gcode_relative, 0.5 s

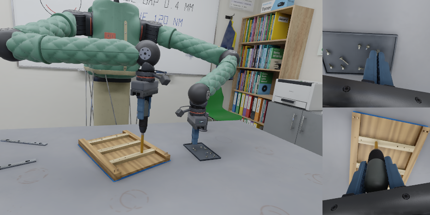R 795 23 171, -1 0 -100, 71 -71 0, 31. L 749 269 33, 0 3 -100, -99 17 0, 2. Camera 1452 -152 362, -91 33 -23, 33 94 7

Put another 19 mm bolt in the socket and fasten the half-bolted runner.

T1 G91 G1 X0.2 Y-0.2 Z4.9 A0.0 B0.0 C0.0 S0.2
T2 G91 G1 X5.8 Y-24.2 Z19.4 A-25.8 B4.4 C-1.1 S0.4
